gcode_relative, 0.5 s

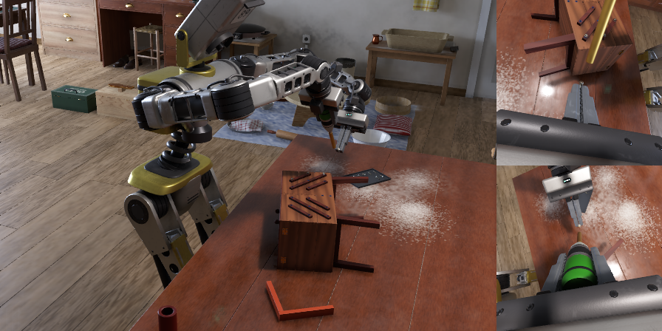R 400 127 325, 0 58 -81, 100 0 0, 37. L 402 253 188, 3 -70 -71, -100 -4 1, 2. Base. Camera 987 -1351 885, -45 79 -41, 86 50 2

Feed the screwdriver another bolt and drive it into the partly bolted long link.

T1 G91 G1 X0.0 Y0.0 Z0.0 A0.0 B0.0 C0.0 S0.0
T2 G91 G1 X1.5 Y-18.1 Z1.2 A-3.0 B-0.3 C-1.6 S0.0
